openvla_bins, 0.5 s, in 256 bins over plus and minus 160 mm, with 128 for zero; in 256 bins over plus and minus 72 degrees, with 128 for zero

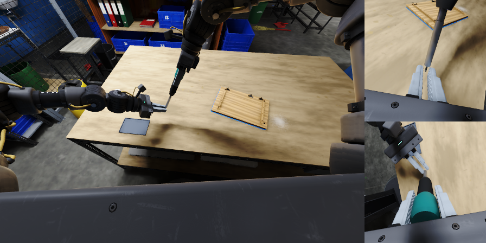R -22 -170 502, -38 60 70, 10 -73 68, 36. L -96 -65 620, 81 7 59, 30 80 -52, 10. Base. Camera 582, 0 -54 -84

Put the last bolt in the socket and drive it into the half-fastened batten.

130 125 124 128 128 128 2 124 128 125 128 128 128 22 128 128 128
